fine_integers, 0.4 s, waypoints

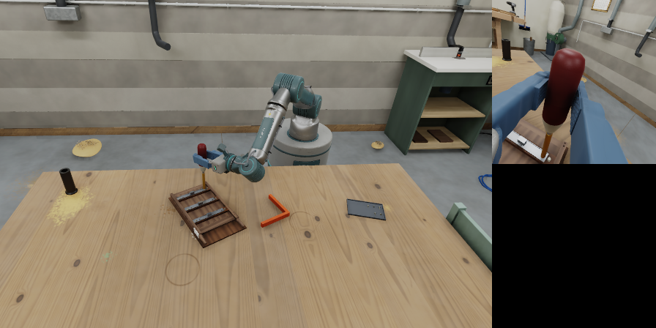R 419 -543 954, -71 -69 -14, -70 72 0, 32. Base. Camera 1516 -536 1654, -82 13 -56, 13 99 3
41853,-54345,95386,6580,-16213,5714,3236,0,0,0

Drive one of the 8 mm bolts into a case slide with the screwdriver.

41707,-54457,95167,6570,-16228,5730,2335,0,28,1
